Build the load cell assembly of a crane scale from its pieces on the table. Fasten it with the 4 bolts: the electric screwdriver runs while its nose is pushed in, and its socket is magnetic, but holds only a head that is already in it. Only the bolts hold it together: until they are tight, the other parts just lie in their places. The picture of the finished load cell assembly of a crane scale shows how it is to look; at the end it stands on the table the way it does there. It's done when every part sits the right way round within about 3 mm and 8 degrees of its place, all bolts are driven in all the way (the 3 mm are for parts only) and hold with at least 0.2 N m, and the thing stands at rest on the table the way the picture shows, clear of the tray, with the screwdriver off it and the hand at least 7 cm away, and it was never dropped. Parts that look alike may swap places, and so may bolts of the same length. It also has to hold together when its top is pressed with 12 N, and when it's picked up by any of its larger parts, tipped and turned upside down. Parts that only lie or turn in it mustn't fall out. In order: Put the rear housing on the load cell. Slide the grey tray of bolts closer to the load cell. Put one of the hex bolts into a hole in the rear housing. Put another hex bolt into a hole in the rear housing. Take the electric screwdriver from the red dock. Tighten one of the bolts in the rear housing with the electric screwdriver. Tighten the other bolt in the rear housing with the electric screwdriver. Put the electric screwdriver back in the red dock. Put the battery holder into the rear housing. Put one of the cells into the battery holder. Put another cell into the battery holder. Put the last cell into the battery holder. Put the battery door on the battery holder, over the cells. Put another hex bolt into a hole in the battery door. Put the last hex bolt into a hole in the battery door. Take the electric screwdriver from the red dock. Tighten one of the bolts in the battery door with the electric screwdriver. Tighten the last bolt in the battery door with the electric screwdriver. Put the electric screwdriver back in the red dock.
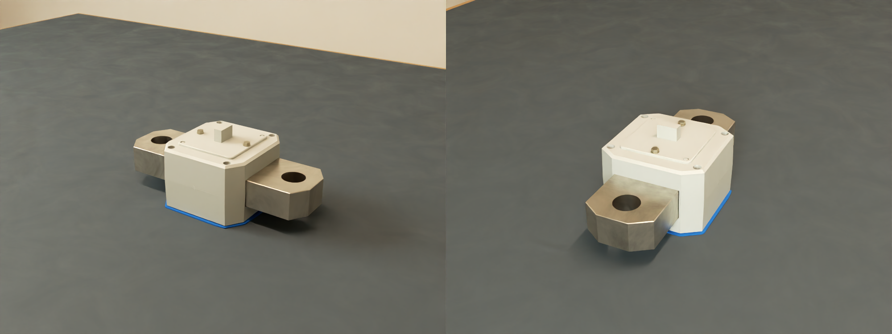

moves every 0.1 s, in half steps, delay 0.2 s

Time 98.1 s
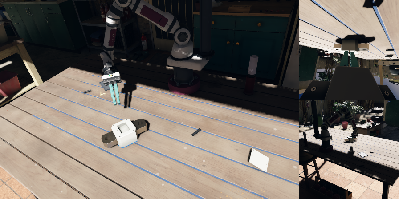C536 R447638435519554418597500523006

R531490447476472491500
R533494447476472489500
R535498446477472487500
R534506450479474487500
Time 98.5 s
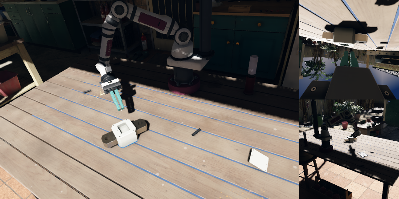C536 R454636423539538416591500542006

R525512457483478489500
R517518472488486492500
R509520484493494496500
R502516492
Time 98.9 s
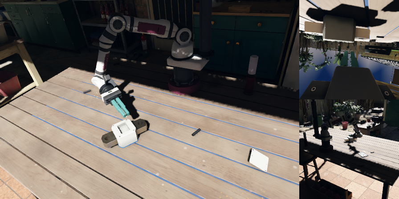C536 R460637414556523421582500558006

hold
R500502500500500500500
hold
hold
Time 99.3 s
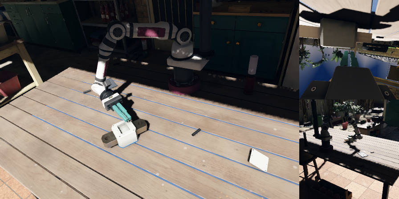C536 R461640412558521421581500559006

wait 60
R499502502502500499500
R499506504503500497500
R499508502503500497500
R500506500
R498504499
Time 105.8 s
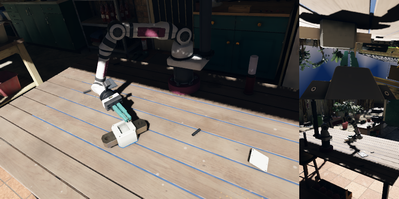C536 R461641413558521421581498559006

hold
R498502499
R499504498
hold
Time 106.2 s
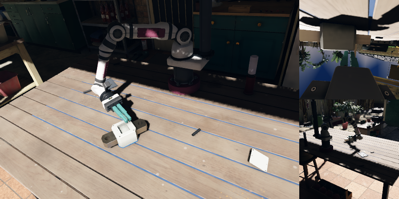C536 R460642413558521422581497559006

R500500500
hold
hold
hold
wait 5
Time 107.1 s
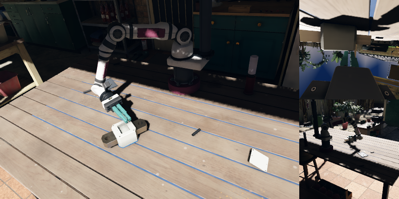C536 R460642413558521422581497559006

hold
hold
R500500500500500500507
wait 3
R500500500502500501505
R501488498
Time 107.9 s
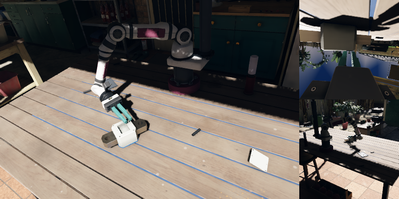C536 R460642413558521422581497559013

R501470498
R502458501505494504500
R503454503512484510500
R505464504517476513500
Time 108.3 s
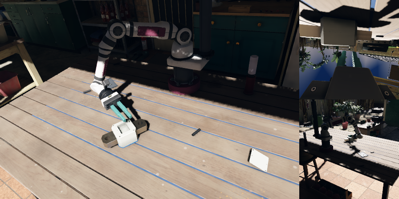C536 R460637412559524423580497560018

R507480504518472516500
R508492502518470518500
R506496502517470520504
R505498504516472522500
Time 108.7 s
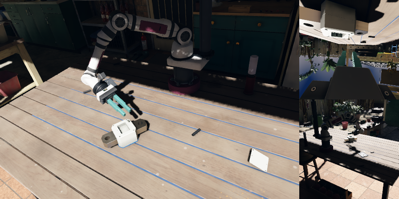C536 R462632413568540439567497574018

R505498506515472521500
R505498506514472523497
R503500503512472522500
R503502505512472524500
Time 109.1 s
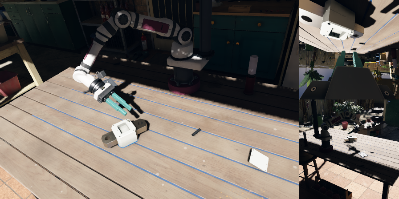C536 R463631414571557459551498586022

R503502505512472524500
R503504505510472524500
R501504502507472525500
R499504502507472527500
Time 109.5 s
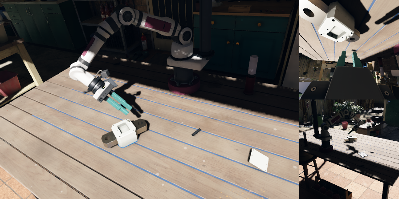C536 R464632415566571478533498594019

R497502503507472527504
R497504503505472526500
R498504501503472526500
R498506499503472526500
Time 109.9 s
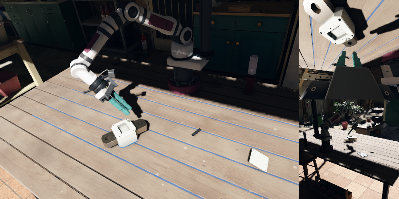C536 R463633416554584494513499599019

R496506499500472527505
R496508499498472527505
R498508499498472527500
R498508499496472526497
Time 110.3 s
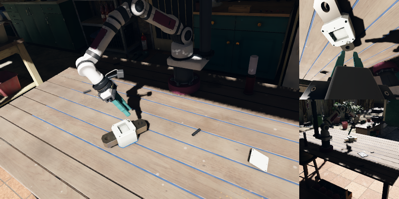C536 R463634416537593503493499600024

R496508499494472525500
R495508496494472525500
R495506494492472527500
R497508495491474524500
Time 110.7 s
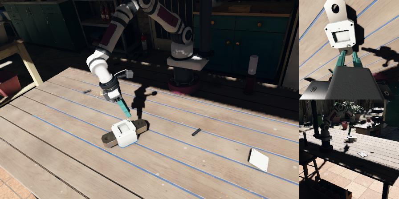C536 R462636415518598506473499596021

R497510495492476521500
R497510497493482515500
R497508497495488511500
R499506498498494506500
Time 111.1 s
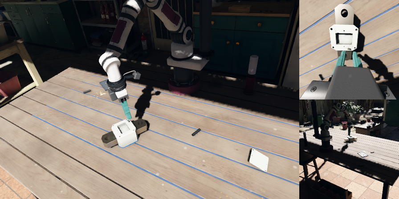C536 R461638415503600502457500590021

hold
R500502500500500500500
hold
hold
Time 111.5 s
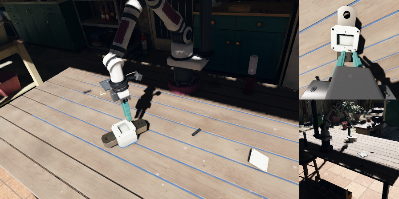C536 R461639414500600501454499589021

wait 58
R500500500500500500492
R500508500
R501518498
R501520498498498499500
R500514500
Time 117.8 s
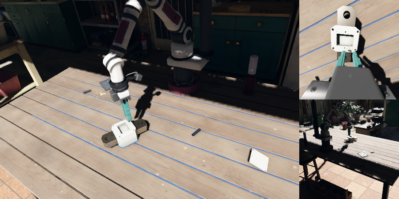C536 R461640414500600501454499589013

hold
R502502501
hold
R500500500500500500503
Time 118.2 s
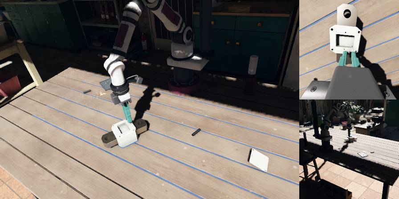C536 R461643414500600500454500589013

hold
R500500500500500500496
hold
hold
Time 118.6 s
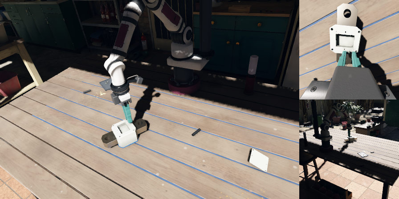C536 R461643414500600500454500589016

R500500500500500500495
R500500500500500500495
R500500500500500500497
hold
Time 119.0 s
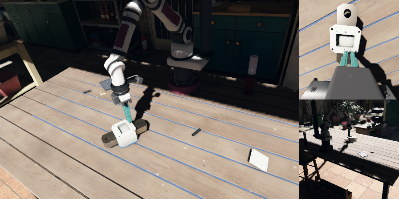C536 R462643414500600500454500589006

hold
R500500500500500500497
hold
hold
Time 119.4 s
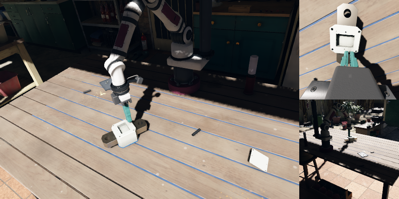C536 R462643414500600500454500589005

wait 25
R498498499
R497494497505500504500
R492490493511500505500
R485494487518500510500
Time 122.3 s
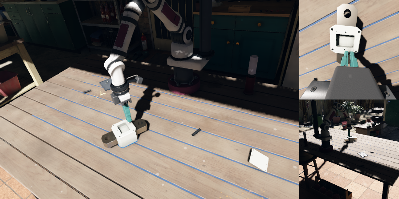C536 R461642414499600501454499589005

R478498483523500513500
R472500481528502517500
R470500481530502517500
R476502482526500516500
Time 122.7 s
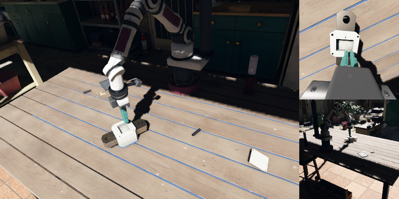C536 R457642411491598517455481587005

R482506484521500513500
R488516492512500508500
R492520498505498504500
R496514501
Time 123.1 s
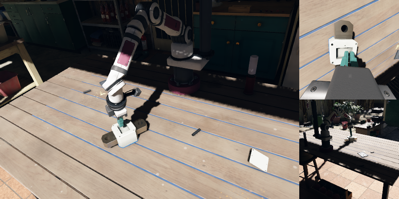C536 R453643408483593533458463583005

R500504500500500500500
hold
R500500500
hold
hold
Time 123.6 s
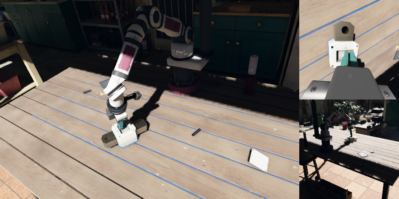C536 R452645408483593533458462582005

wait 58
R500504500
R500508500
R499508502499500498500
R499506504
R499504502
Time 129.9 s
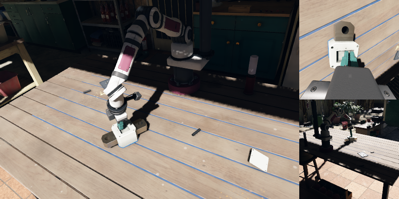C536 R452646408483593533458463582005

R502504501
R502504501
hold
hold
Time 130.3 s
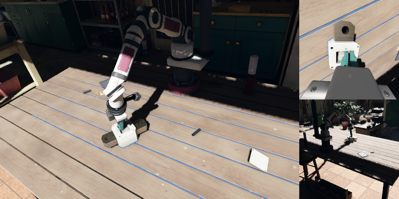C536 R452647409483593533457463583005

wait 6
R501502502
R501502504
R499502504
hold
R497502503
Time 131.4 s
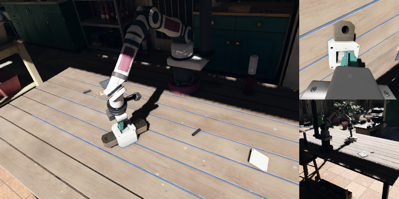C536 R452647409483593533457463583005

hold
hold
R498502501
hold
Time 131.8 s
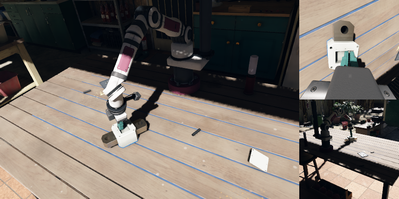C536 R452647409483593533457463583005

R500500500
R502500501
hold
R502500501
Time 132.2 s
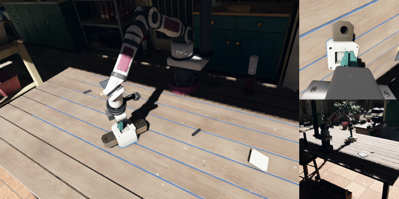C536 R452647409484593533457463583005

R504500501
R502500499
hold
R502502499
R501502496
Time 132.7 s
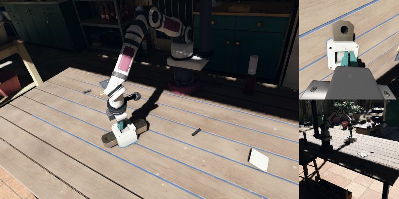C536 R452647409483593533457463583005

hold
hold
hold
hold
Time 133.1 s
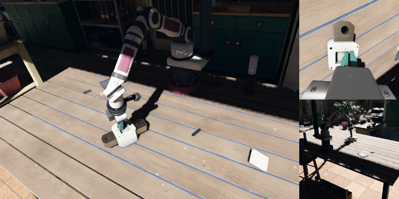C536 R452647409483593533457463582005

R502502501
R504502501
R502502501
hold
R500502500
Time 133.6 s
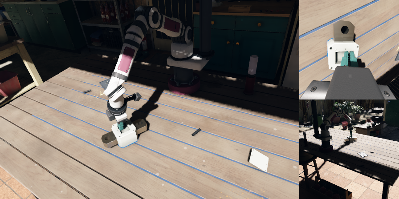C536 R452647409483593533457463583005

R499502502
hold
hold
hold
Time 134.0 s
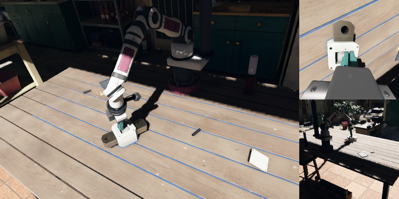C536 R452647409483593533457463583005

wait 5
R500502500500500500515
R500502500500500500504
R499502502
R499500504
hold
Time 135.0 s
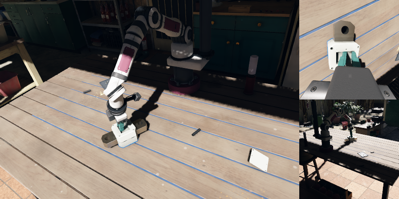C536 R452647409483593533457463583014

R499502504
hold
R496500505
hold
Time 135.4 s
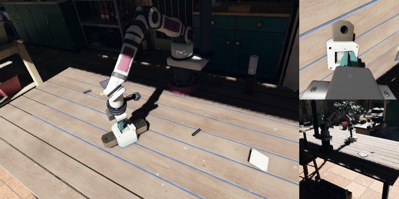C536 R452647410483593533457463583007

hold
R499494502500500500509
R501482498
R502472494500500500511
